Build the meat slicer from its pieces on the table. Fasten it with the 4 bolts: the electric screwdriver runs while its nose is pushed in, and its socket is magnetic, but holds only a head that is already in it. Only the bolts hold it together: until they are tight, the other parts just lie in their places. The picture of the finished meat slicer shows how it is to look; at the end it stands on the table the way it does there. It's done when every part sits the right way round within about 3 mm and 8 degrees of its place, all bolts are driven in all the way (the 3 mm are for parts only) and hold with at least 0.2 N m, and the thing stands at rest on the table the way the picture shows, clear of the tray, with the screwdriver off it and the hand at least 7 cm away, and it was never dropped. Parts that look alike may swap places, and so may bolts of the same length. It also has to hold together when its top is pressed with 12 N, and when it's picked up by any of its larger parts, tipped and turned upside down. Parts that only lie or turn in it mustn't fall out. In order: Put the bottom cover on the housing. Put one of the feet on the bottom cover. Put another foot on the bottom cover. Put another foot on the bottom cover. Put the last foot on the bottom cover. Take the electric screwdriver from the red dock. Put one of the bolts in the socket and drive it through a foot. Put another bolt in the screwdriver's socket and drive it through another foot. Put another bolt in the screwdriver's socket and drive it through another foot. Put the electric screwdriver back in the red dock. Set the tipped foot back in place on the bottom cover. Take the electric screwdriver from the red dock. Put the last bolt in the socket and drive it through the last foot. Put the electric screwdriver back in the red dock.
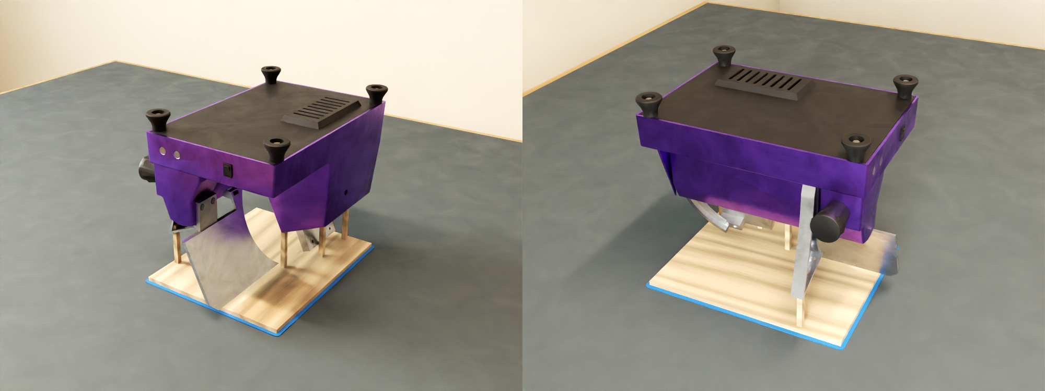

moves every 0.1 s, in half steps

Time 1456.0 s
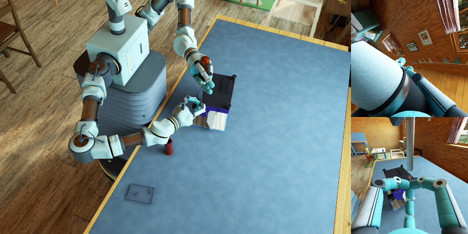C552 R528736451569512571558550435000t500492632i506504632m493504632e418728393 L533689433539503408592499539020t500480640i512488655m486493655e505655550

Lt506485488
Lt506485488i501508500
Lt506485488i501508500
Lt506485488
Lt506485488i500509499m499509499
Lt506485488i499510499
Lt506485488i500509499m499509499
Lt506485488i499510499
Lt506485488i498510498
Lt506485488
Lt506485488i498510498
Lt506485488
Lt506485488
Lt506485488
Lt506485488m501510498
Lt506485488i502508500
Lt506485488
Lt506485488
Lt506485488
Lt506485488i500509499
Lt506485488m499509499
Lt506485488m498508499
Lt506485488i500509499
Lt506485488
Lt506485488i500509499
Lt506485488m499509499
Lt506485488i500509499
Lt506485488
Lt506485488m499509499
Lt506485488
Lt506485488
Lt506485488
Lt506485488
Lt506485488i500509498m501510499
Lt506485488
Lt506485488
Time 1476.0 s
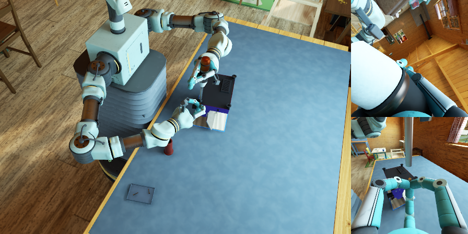C552 R528738450569512571558550436000t500493633i507505633m494504632e418730394 L518689434454502411589499454018t500480640i509490653m484491656e546708555

Lt506485488m501510496
Lt506485488m499509497
Lt506485488i502507500m499509496
Lt506485488i503507500m497507498
Lt506485488i504506500m495506499
Lt506485488i503507500
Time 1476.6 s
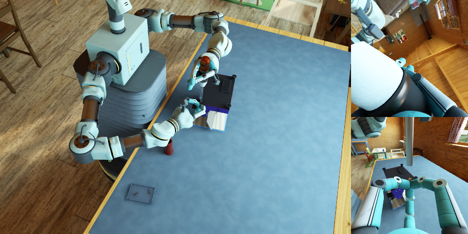C552 R528738450569512571558550436000t500493633i507505633m494504632e418730394 L518689434454502411589499454018t500480640i513488655m488495652e546708555

Lt506486488m495505501
Lt506486488m494504502
Lt506486489m496505501
Lt506488490m496505501
Lt506487489m498506500
Lt506486489
Lt506487490
Lt506487489i500508499m499506500
Lt506486488i500509499
Lt506486488
Lt506487490m499506500
Lt506487490
Lt506486489i500508499
Lt506486488
Lt506485488m501508499
Lt506486488i500508500m501509499
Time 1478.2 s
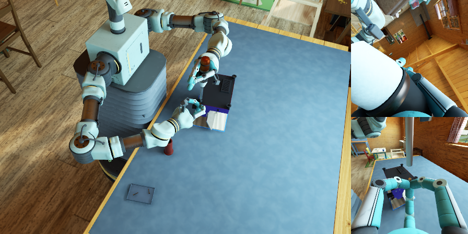C552 R528738450569512571558550436000t500493633i507505633m494504632e418730394 L518689434454502411589499454024t500478639i512488655m481489657e546708555

Lt506487490
Lt506487489
Lt506486489i500508499
Lt506486489i498509499m504511498
Lt506486489i496510498
Lt506485488i495511498m504511497
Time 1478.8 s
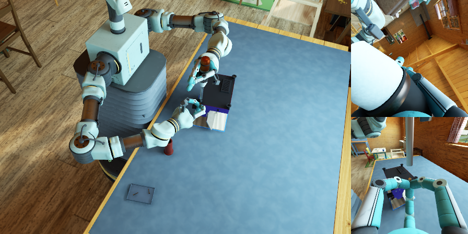C552 R528738450569512571558550436000t500493633i507505633m494504632e418730394 L518689434454502411589499454025t500480640i515486656m482490656e546708555

Lt506485488i498509499
Lt506485488i499509499m504511497
Lt506485488i499509499m503511497
Lt506485488m504511497
Lt506485488m503511497
Lt506485488i498509498m502510498
Lt506485488
Lt506485488i498509498
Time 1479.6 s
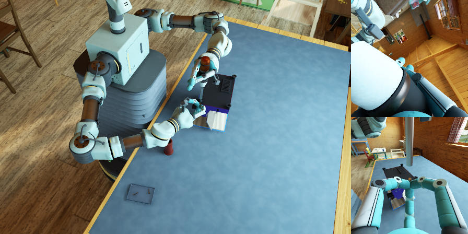C552 R528738450569512571558550436000t500493633i507505633m494504632e418730394 L518689434454502411589499454017t500480640i512488655m489494654e546708555

Lt506485488i498509498m500509499
Lt506485488i498509498m499508499
Lt506485488i500508499m498508499
Lt506485488m497507500
Lt506485488m496507500
Lt506485488
Lt506485488i501507500
Lt506485488i502507500
Lt506485488i500508499
Lt506485488i501507499
Lt506485488
Lt506485488i501507500m500509499
Lt506485488i502507500
Lt506485488i501508500
Lt506485488i501507500
Lt506485488m501509499
Lt506485488i501508499
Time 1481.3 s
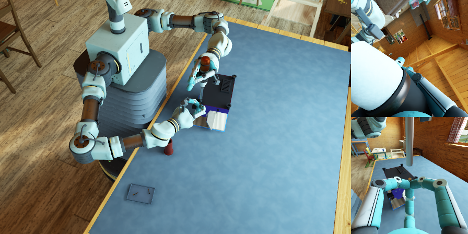C552 R528738450569512571558550436000t500493633i507505633m494504632e418730394 L518689434454502411589499454025t500480640i515486656m482490656e546708555

Lt506485488i501508499m500509499
Lt506485488i500508499
Lt506485488i498509499m503511498
Lt506485488
Lt506485488i498509498
Lt506485488i499509499m502510498
Lt506485488i499509498m502510498
Lt506485488m503511497
Lt506485488m504511497
Lt506485488i499508499m503511497
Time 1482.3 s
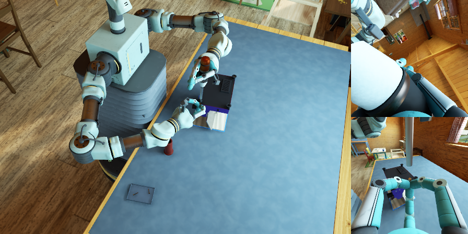C552 R528738450569512571558550436000t500493633i507505633m494504632e418730394 L518689434454502411589499454017t500480640i511489654m487493654e546708555

Lt506485488i501507500m502510497
Lt506485488i502507500m502510497
Lt506485488i501508499m501510497
Lt506485488i501507500m500509498
Lt506485488i501507500m499508499
Lt506485488i501507500m498507500
Lt506485488i500508499m498507500
Lt506485488i500508499m498508500
Lt506485488
Lt506485488i499509499m498508500
Lt506485488m497507500
Lt506485488m498507500
Lt506485488m498508499
Lt506485488m501509498
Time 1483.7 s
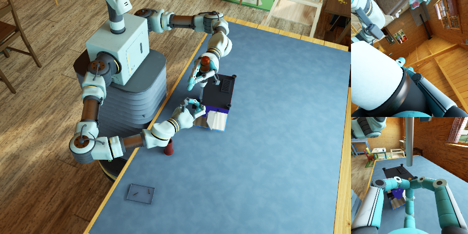C552 R528738450569512571558550436000t500493633i507505633m494504632e418730394 L518689434454502411589499454023t500480640i514487656m482491656e546708555

Lt506485488m502510498
Lt506485488
Lt506485488m501509499
Lt506485488
Lt506485488i499509498
Lt506485488m500509499
Lt506485488i499509498
Lt506485488i499509499
Lt506485488i501507500m503510498
Lt506485488
Lt506485488m503511497
R496498502 L499494506t506485488i501508499m503510497
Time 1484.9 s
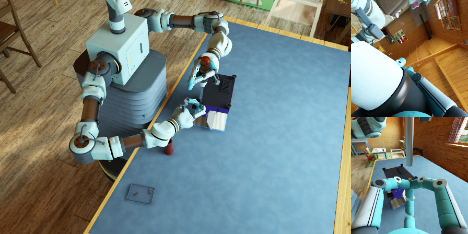C552 R528738450569512571558550436000t500493633i507505633m494504632e418730394 L518689434454502411589499454021t500480640i512488655m483491656e546708555

R494498499 L499490508t506485488m504511497
R487498493 L504486518502498498500t506485488m504510497
R478498484 L509486533502496498500t506485488i501508499m504510497
R467502473500502502500 L517492557502494498500t506485488i500508499
R459510464501502508500 L529502582502492498500t506485488
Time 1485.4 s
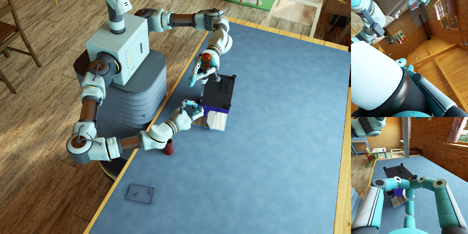C552 R525738448569512571558550436000t500493633i507505633m494504632e414730394 L519688437455502411589499455016t500480640i511489654m489495653e547707559

R450520454502502518500 L537514599504490500500t506485488m500508499
R445532447503504534500 L542522611504488500500t506485488m499508499
R441544441502508548500 L542526615504488500500t506485488
R436556437503512562500 L544526617502490498500t506485488m499508499
R436564435504518572500 L547528618502490498500t506485488i501507500m498507500
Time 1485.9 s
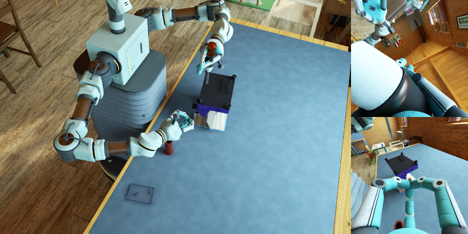C552 R514746436567527569542563435000t500493633i507505633m494504632e403727395 L528693459463503407593499463016t500480640i511489654m489495654e551708583

R436572433503522576500 L545530621502490498500t506485488
R438574431501528578500 L545530621502488498500t506485488i502507500m498507500
R436574431499532576500 L543530619502488498500t506485488i502507500m497507500
R436574431499536574500 L544530617502488500500t506485488i502507500m498507500
R436574431496540573500 L546530614502488500500t506485488m499508499
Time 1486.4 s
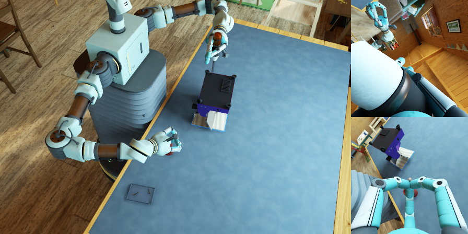C552 R502761423558556559497574433000t500493633i507505633m494504632e397726396 L537699481470503405596498470023t500480640i514487656m483491656e549715608

R436574429494544571500 L546528614500488500500t506485488m499508499
R436574429492546567500 L548528612500490500500t506485488i500508499
R436576431490548565500 L546528610500490500500t506485488i499509499m501509499
R436576433487552561500 L541526601500490500500t506485488
R436576433483554560500 L534522587500492498500t506485488i499509499
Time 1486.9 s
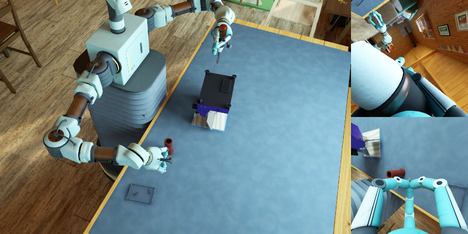C552 R487780406537584539439554442000t500493633i507505633m494504632e396726396 L548706505479502402598499479026t500480640i515486656m480489657e541724628

R436576435481556556500e512496497 L524516566500494498500t506485488i499509499
R436578435479558554500 L514510543t506485488m503510498
R436580435476560550500 L506504524502498500500t506485488m504510498
R438582437474558544500 Lt506485488m503510498
R443580443473554539500 Lt506485488m503510497
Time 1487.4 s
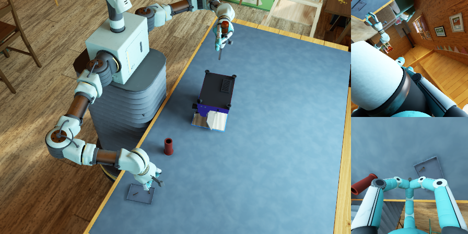C552 R474797392514598515407518469000t500493633i507505633m494504632e397726396 L552709514482502402598498482024t500480640i515486656m483491656e537727635

R452574454475546530500 Lt506485488i498509499m503510497
R463568467480534522500 Lt506485488m504510497
R476562480487522513500 Lt506485488i499509499
R487556491 Lt506485488
R494546497496504502500 Lt506485488i498510498m500508499
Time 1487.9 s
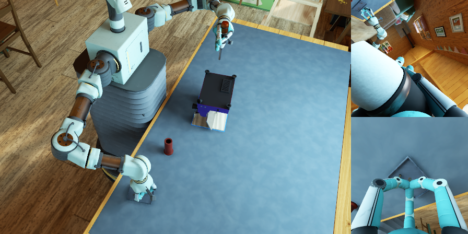C552 R467811385500600501400501491000t500493633i507505633m494504632e400729395 L552709514482502402598499482021t500480640i515486656m488494654e537727635

R496532502 Lt506485488
R498520502 Lt506485488i498510498m499508499
R498512502e514498497 Lt506485488i498510498m499508499
R498506500 Lt506485488
Lt506485488i499509498m499507499
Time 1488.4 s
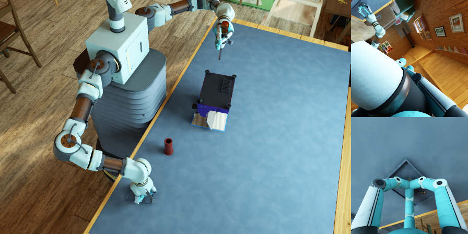C552 R466817385500600500400500491000t500493633i507505633m494504632e402729395 L552709514482502402598499482018t500480640i511489655m487493654e537727635

Lt506485488i500508499m500508499
Lt506485488
Lt506485488i502507500m500508499
Lt506485488i502507500m499508499
Lt506485488
Lt506485488i500508499m499507499
Lt506485488i501508499
Lt506485488m499507499
Rt500501499i498498498m502499499 Lt506485488i501508500
Rt500500499i500499500m500500501 Lt506485488i500508499m499508499
Rt500492500i506503500m493504501 Lt506485488i501508500
